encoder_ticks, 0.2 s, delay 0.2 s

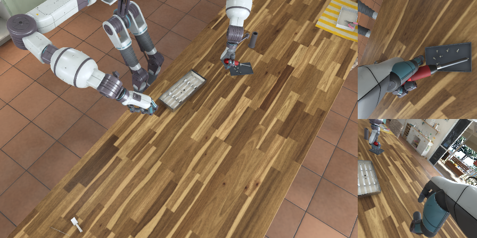R joints 71 96 -65 104 109 -45 -30, 558 -581 284, 0 0 -100, 86 51 0, 17, tips 25 32 133, 26 85 135, 9 55 93. L joints 105 32 -119 95 92 -43 -136, 724 48 84, 63 -39 -67, 72 -3 69, 0, tips 84 -118 98, 32 -40 84, 7 -40 73. Torso joints 520. Base. Camera 1125 -1093 1469, -30 42 -86, 82 58 0
2851,3141,1310,3237,3286,1541,1702,17,25,32,133,26,85,135,9,55,93,3246,2413,691,3123,3090,1562,499,0,84,-118,98,32,-40,84,7,-40,73,520,0,0,2048

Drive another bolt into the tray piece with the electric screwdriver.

2851,3142,1310,3237,3287,1542,1701,17,25,32,133,26,85,135,9,54,93,3255,2414,693,3135,3089,1552,509,0,83,-117,99,32,-42,79,7,-47,70,521,0,0,2048
